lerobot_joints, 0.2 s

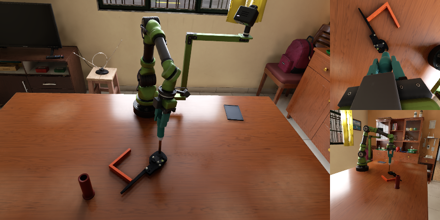R joints -18 7 -3 103 -32 81 56, 370 65 224, 7 -14 -99, -87 -48 1, 37. Camera 1037 26 797, -79 7 -61, 4 100 5
{"j1.pos": -17.7, "j2.pos": 7.2, "j3.pos": -2.7, "j4.pos": 103.1, "j5.pos": -32.3, "j6.pos": 80.6, "j7.pos": 56.3, "grip.pos": 39}

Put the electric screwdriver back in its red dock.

{"j1.pos": -17.5, "j2.pos": 6.6, "j3.pos": -2.6, "j4.pos": 103.9, "j5.pos": -31.7, "j6.pos": 79.5, "j7.pos": 55.6, "grip.pos": 29}
